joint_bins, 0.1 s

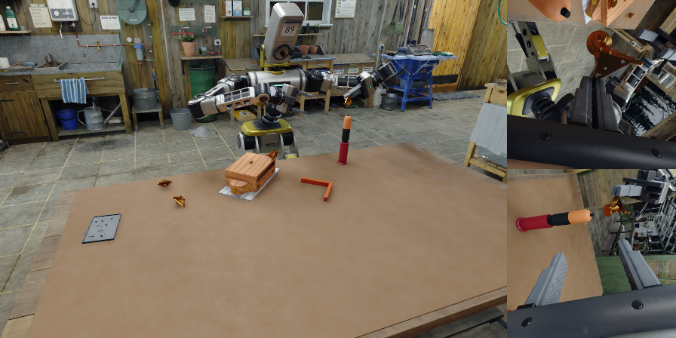R joints 77 46 -67 112 -52 44 -133, 394 16 1071, -5 95 -30, -4 30 95, 60. L joints 63 79 -43 105 -34 89 46, 344 244 1075, -14 -84 -52, 27 -54 80, 3. Torso joints 345. Base. Camera 1609 -569 1407, -86 25 -44, 28 96 0

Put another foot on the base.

121 120 136 123 130 129 103 140 128 125 125 134 137 114 149 0 129 128 128 128
